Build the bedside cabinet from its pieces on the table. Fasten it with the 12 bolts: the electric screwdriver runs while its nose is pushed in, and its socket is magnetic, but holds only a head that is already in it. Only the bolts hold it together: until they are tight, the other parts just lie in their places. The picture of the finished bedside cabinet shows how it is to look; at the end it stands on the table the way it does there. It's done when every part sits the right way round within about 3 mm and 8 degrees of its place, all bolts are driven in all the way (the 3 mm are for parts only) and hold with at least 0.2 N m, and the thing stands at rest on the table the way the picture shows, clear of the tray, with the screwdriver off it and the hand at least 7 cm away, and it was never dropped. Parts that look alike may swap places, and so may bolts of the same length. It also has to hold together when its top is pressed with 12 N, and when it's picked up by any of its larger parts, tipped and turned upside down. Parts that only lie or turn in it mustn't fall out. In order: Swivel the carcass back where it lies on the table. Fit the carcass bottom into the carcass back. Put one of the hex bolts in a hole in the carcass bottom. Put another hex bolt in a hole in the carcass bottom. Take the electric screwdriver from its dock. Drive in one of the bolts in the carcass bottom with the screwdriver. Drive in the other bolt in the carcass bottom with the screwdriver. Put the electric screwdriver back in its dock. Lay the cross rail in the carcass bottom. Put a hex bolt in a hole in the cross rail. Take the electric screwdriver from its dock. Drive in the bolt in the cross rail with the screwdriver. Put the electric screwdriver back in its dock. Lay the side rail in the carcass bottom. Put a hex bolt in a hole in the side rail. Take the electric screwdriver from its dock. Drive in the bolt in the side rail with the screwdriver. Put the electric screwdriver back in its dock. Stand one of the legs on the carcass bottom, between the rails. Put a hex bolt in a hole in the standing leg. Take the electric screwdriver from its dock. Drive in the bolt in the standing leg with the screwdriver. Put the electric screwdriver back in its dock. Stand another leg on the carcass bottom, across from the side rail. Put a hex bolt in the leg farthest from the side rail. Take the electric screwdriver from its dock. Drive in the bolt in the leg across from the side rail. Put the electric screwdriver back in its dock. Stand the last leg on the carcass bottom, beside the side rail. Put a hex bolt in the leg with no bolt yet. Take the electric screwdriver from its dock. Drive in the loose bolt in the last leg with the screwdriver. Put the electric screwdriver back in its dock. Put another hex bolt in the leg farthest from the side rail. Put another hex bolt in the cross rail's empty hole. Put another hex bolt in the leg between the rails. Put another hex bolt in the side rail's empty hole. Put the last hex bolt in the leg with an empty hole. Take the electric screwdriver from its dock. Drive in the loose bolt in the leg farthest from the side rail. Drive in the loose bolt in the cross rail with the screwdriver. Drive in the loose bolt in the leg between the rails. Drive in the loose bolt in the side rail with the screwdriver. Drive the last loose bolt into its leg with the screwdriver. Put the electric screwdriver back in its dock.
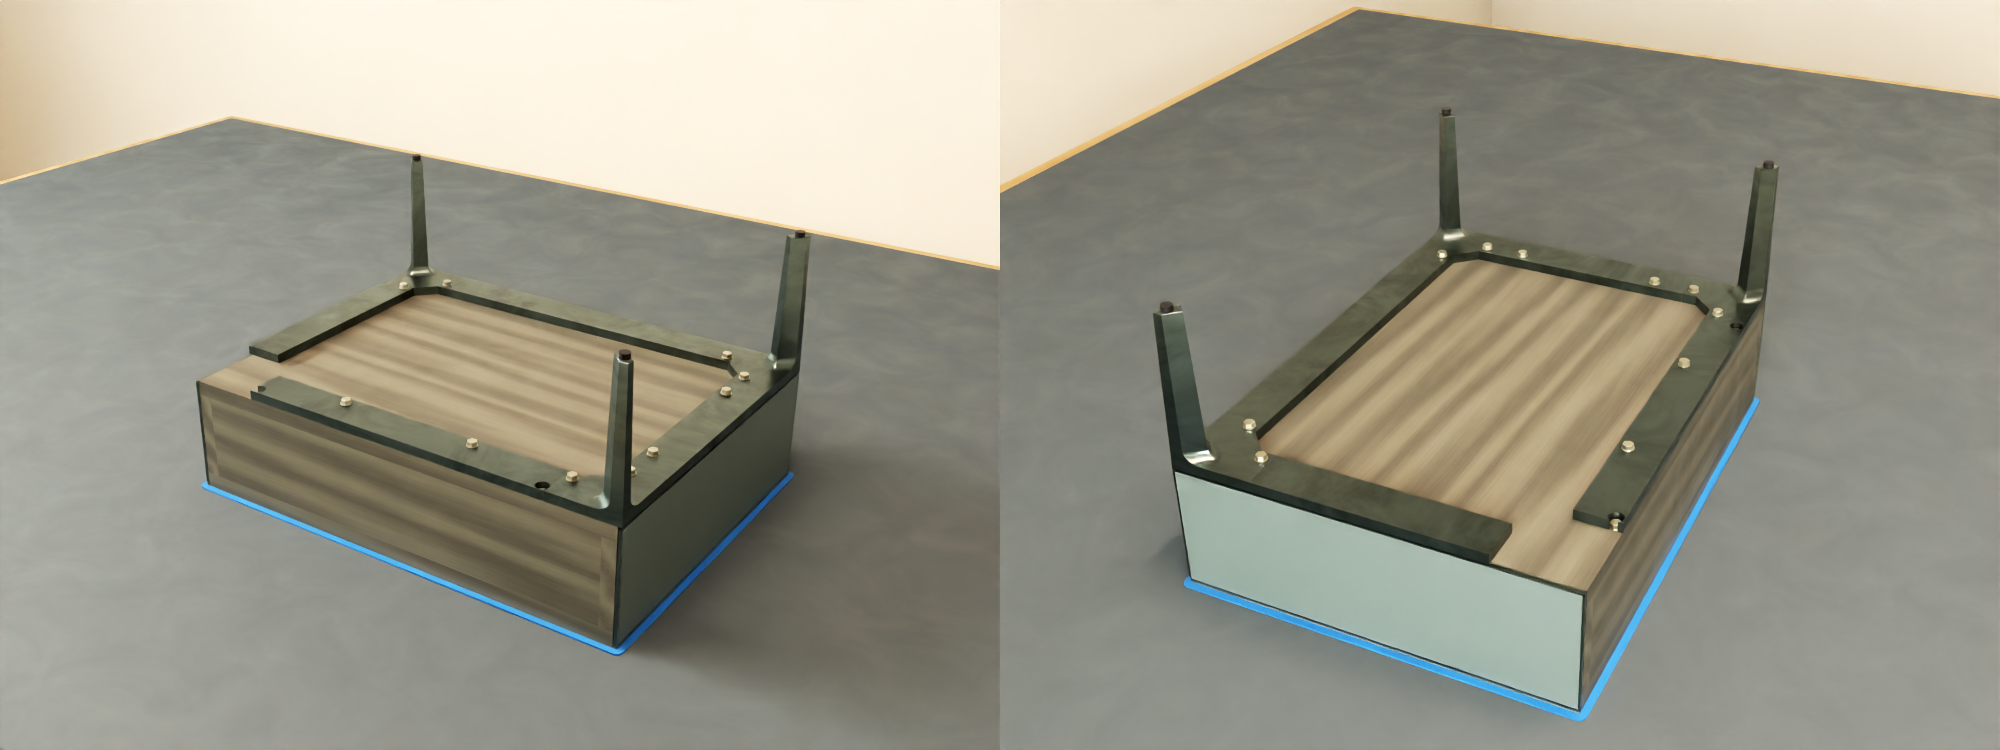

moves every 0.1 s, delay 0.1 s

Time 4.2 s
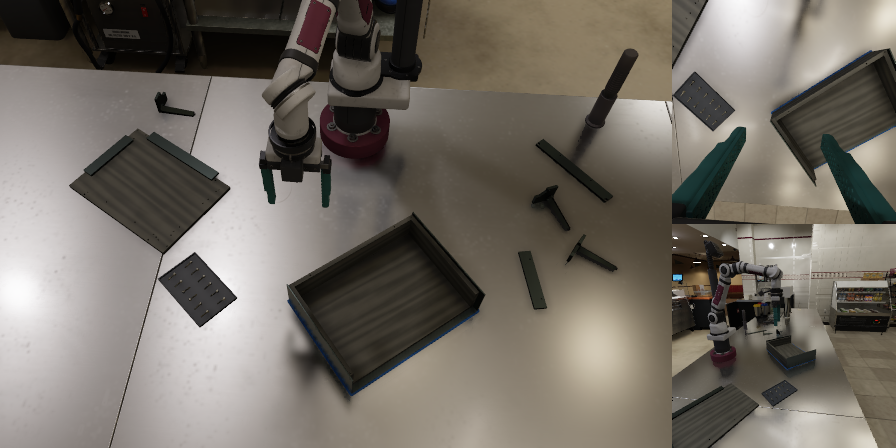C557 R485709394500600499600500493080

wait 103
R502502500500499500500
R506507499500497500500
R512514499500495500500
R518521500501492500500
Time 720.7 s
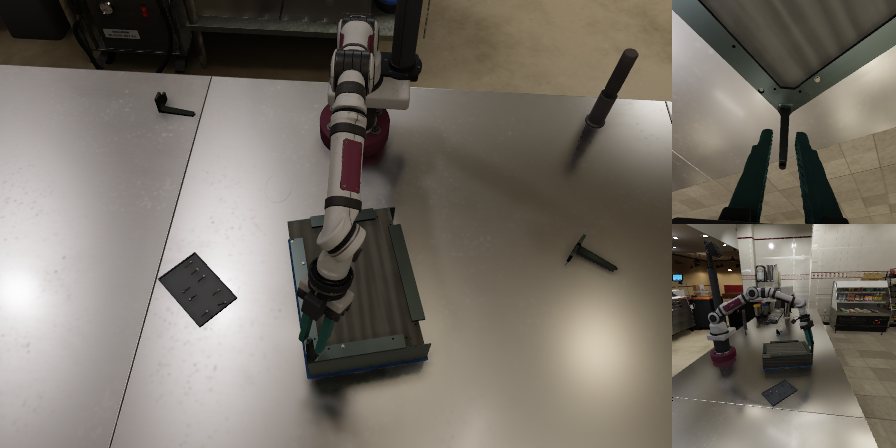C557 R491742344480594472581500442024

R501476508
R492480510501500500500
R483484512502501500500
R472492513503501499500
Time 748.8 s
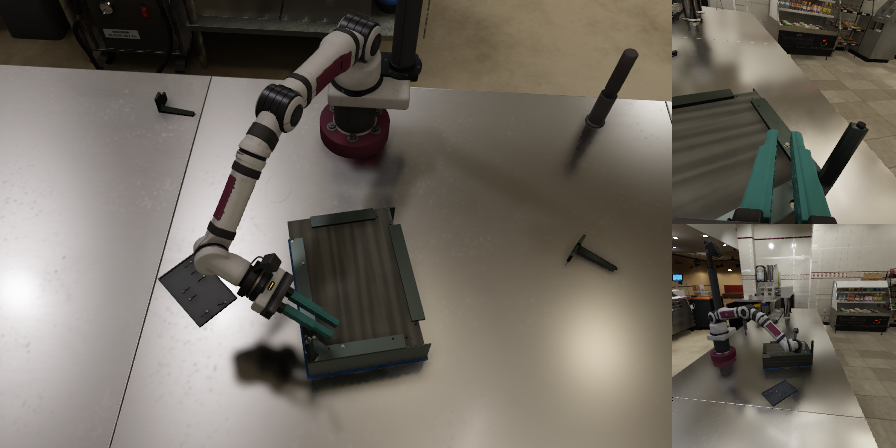C557 R503748353585538463463493407013

R552498516500484509500
R551500518500483509500
R551500519499483509500
R550501519499483509500
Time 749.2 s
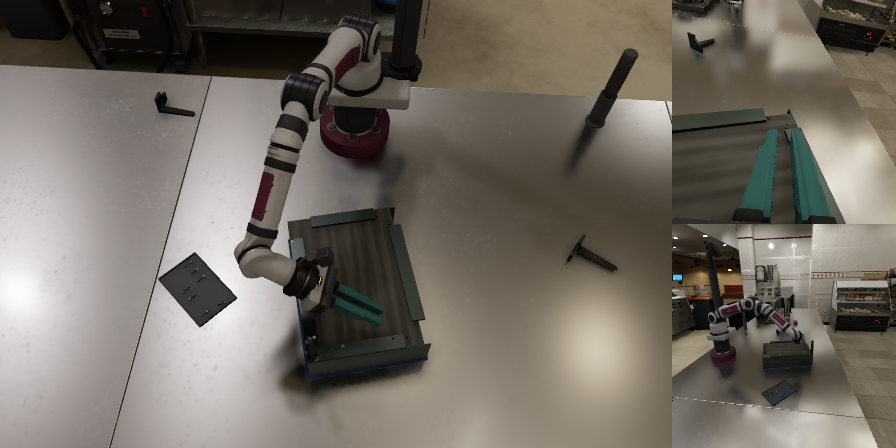C557 R524748359585549482485490402013

R549501520498483509500
R548501521498482509500
R547500522497482509500
R546499523497483508500
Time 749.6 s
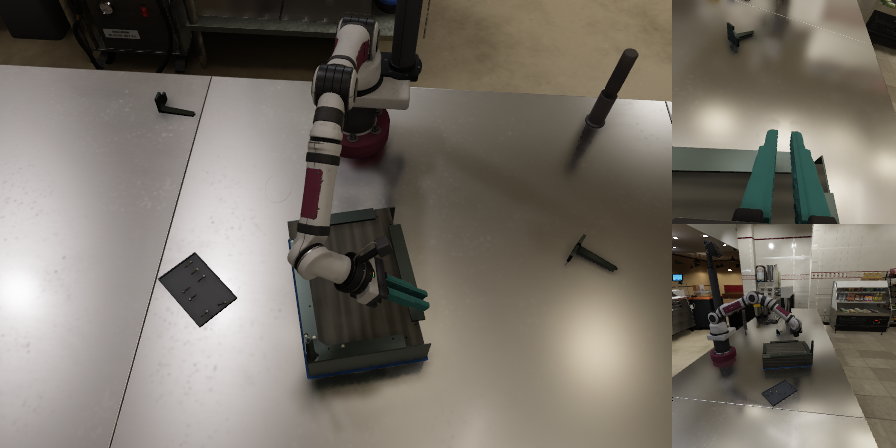C557 R547748369579562502514486402013

R544497525496483508500
R542497526496483508500
R539498527495483508500
R538499527495483508500
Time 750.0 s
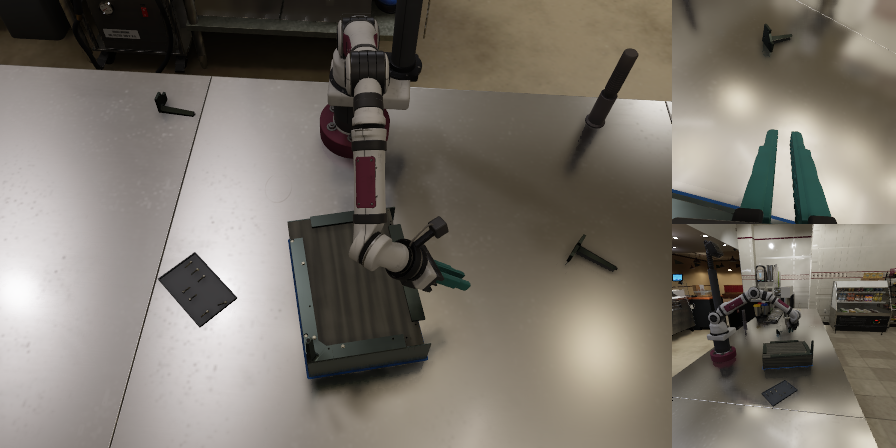C557 R565748379568571516539483410013

R538497527495483507500
R538497527494483507539
R536496528494483507500
R533497529494483506500
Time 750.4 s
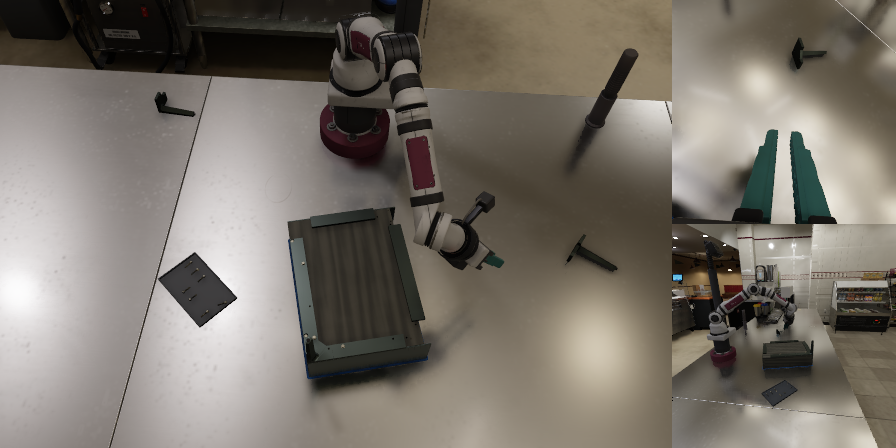C557 R580746391555580524561481423015

R531498530493483506500
R531498530493483506500
R531497529493483505500
R530497528493483504500
